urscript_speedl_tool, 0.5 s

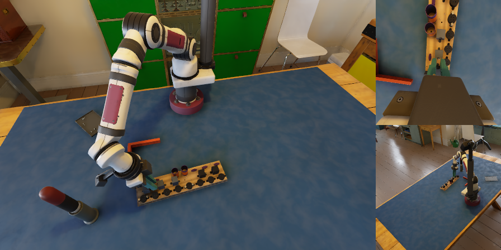R -131 560 217, 23 97 7, 27 1 -96, 10. Camera 614, -2 77 64, 100 3 0

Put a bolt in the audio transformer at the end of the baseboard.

speedl(in_tool([-0.117, -0.074, -0.065, -0.07, -0.04, 0.59]), a=5)
rq_move(223)
